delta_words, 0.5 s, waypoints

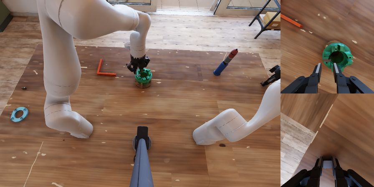R 831 779 474, 0 100 -1, -88 0 -48, 23. L -11 657 486, 0 100 0, 91 0 41, 30. Camera 806, 0 89 45, 100 0 0

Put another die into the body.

R left 2 up 20 near 1 tipaway 0 close 10 L right 0
